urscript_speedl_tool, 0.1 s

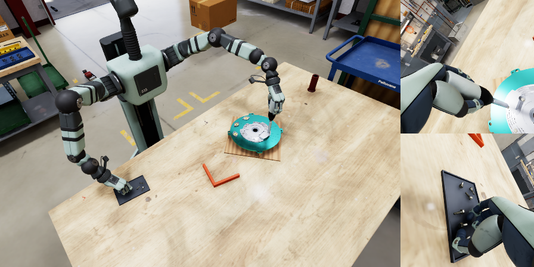R -422 982 601, 0 100 0, 96 0 -28, 11, tips 15 23 91, 15 56 92, 6 37 62, -9 34 55. L 282 767 864, -3 100 -6, -37 4 93, 27, tips 13 -19 104, 20 -59 105, 6 -58 105, -8 -36 47. Base. Camera 983, -5 72 69, 100 7 0

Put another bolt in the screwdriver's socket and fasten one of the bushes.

speedl(in_tool([0.000, 0.000, 0.000, 0.00, 0.00, 0.00]), a=5) # right
rq_move(226) # right
set_thumb([-0.001, 0.020, -0.001]) # right
set_index([-0.004, -0.024, 0.002]) # right
set_middle([0.000, 0.000, 0.000]) # right
set_ring([0.000, 0.000, 0.000]) # right
speedl(in_tool([0.000, 0.000, 0.000, 0.00, 0.00, 0.00]), a=5) # left
rq_move(218) # left
set_thumb([0.000, 0.000, 0.000]) # left
set_index([0.000, 0.000, 0.000]) # left
set_middle([0.000, 0.000, 0.000]) # left
set_ring([0.000, 0.000, 0.000]) # left
set_base([0.000, 0.000, 0.00])
